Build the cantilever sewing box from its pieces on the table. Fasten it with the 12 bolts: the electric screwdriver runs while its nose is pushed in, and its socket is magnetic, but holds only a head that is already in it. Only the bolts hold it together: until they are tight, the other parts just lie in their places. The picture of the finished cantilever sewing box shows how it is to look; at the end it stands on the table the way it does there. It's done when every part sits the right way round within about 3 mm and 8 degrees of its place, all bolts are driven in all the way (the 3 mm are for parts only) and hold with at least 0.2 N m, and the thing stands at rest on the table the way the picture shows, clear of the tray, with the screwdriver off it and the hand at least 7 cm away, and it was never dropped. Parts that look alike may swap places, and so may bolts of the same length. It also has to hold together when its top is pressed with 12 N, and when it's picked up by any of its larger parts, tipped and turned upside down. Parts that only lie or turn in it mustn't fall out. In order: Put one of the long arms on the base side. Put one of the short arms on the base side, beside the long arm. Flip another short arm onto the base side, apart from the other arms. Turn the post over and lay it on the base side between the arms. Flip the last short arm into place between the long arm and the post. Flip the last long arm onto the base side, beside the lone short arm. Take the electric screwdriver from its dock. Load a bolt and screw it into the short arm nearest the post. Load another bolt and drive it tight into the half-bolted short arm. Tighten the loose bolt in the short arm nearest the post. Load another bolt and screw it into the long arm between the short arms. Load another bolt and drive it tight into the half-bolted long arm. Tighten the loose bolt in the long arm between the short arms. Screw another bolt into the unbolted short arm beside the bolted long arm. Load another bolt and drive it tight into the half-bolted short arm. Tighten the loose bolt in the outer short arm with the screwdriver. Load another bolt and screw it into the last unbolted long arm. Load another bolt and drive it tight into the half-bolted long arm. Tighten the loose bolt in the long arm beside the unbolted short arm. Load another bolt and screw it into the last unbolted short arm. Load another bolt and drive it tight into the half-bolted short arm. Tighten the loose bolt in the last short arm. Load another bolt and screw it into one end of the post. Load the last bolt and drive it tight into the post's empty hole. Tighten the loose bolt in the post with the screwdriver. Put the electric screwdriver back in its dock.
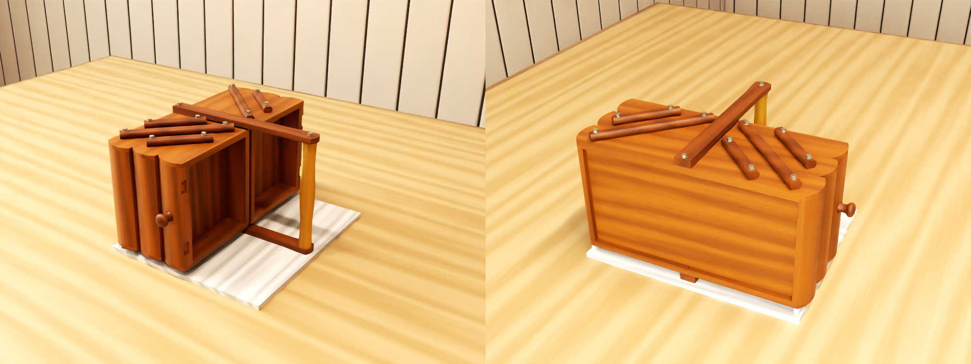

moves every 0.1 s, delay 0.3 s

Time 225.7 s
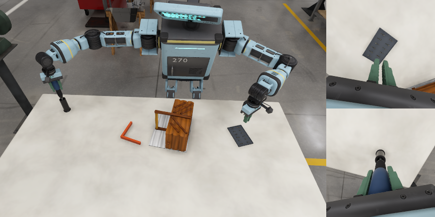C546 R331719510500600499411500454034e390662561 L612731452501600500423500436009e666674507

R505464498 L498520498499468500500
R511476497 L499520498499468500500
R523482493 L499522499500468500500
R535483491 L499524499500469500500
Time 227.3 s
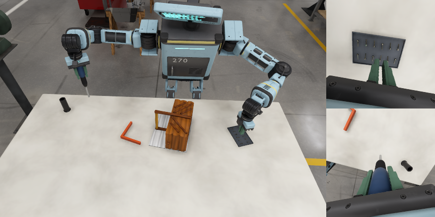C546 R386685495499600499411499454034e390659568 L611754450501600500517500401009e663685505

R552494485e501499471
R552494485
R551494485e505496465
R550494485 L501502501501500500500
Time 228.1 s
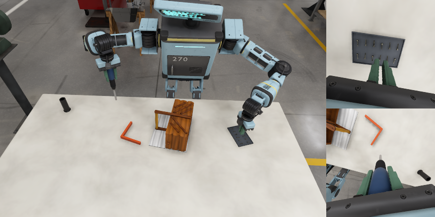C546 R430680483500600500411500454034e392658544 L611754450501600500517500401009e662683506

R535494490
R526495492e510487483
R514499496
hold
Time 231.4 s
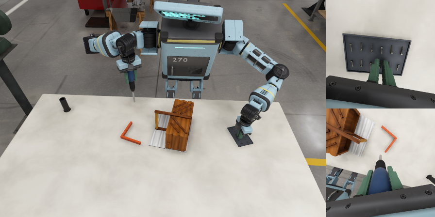C546 R454677476500600500411500454034e400650523 L611764450501600500513500401009e660688505

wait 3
L500501500
L500502500
L500503500
L500503500
hold
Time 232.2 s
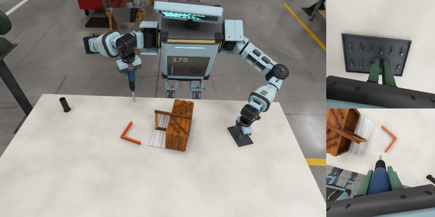C546 R454677476500600500411500454034e400650523 L611764449501600500513500401009e660689505

L500500500
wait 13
L499500500
L498499500
hold
L499500500
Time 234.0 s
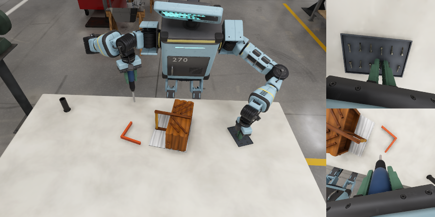C546 R454677476500600500411500454034e400650523 L611765449501600500513500401009e660689505

L500501500500501500491
hold
hold
hold
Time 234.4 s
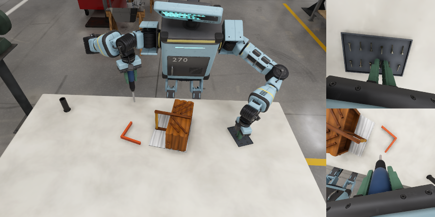C546 R454677476500600500411500454034e400650523 L610765449501600500513500401009e660689505

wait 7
L500498500
L500495500
L500491500
L500488500
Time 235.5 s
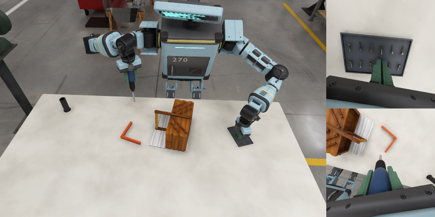C546 R454677476500600500411500454034e400650523 L610765449501600500512500401002e660689505

L501490500
hold
L500499500
hold
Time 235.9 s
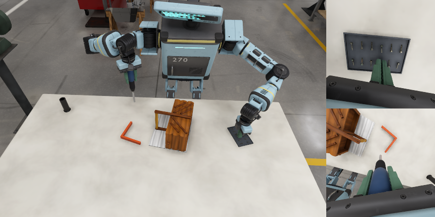C546 R454677476500600500411500454034e400650523 L610762449501600500512500401002e660688505

hold
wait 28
R500497500 L500494502500500501500
R500494500 L500485503500500503500
R500491500e501492501 L499478507500502508500
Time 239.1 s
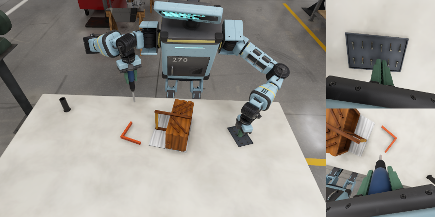C546 R454677476500600500411500454034e400650523 L610760449501600500512500401002e661687505

R500489501 L498476511500504514500
R503486501e502486501 L498478513500504517500
R506484500e504484499 L498484516501505518500e519495522
R517481499500501498500 L497481513500505518500
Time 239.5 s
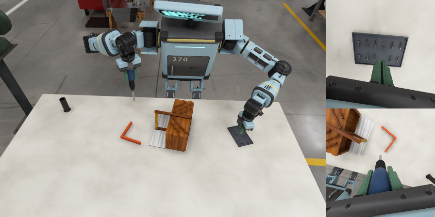C546 R454674475500600500411500454034e400649523 L610753451492600500510501400002e663685507

R530488499500503496500 L496484515500504518500
R541490497499504494500e514488483 L496477511498504518500
R547503497500505493500 L497482514499505518500
R550507497500506492500 L496480513499504516500
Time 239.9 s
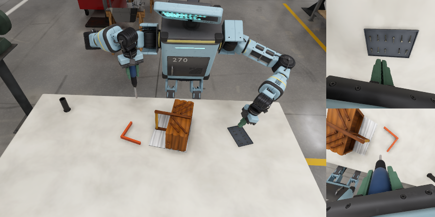C546 R459668475503600500410502456034e402644522 L609745458467594502502503400002e671681517

R552509496500506490500 L494479511499503514500
R551512496501506489500 L492483510499502510500
R550512496501507489500 L492487506
R550512496501507489500 L495492503
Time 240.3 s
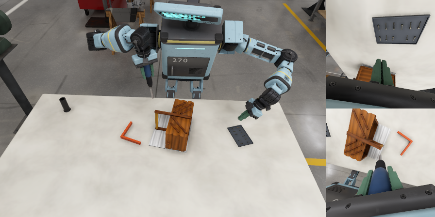C546 R480669474513599499408512463034e409640513 L607736463445583503496500400002e676677526

R550513496501507488500 L498497501
R551514496502508487500
R551514497502508487500
R550514497502507487500e520510483
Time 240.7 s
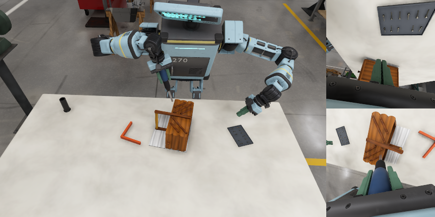C546 R502675472528596498408527472034e417642504 L604732465440580503495499400002e677675529

R549514496503507488500
R549515496503507488500
R548518497504507488500
R548515497503506488500e524515484
